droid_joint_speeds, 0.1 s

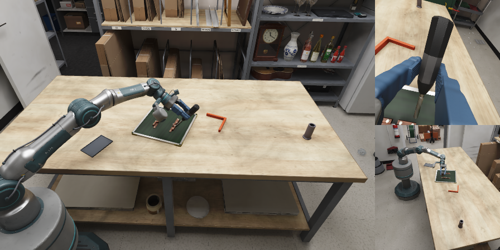R joints 40 63 37 -57 66 -94, 546 -686 148, -26 -78 -57, -95 31 1, 32. Torso joints 11. Base. Camera -473 -708 926, 77 2 -63, 3 -100 1

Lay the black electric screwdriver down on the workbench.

[0.12, -0.17, 0.14, 0.47, -0.04, -0.29, 0.99, 0.000, 0.000, 0.000, 0.00]
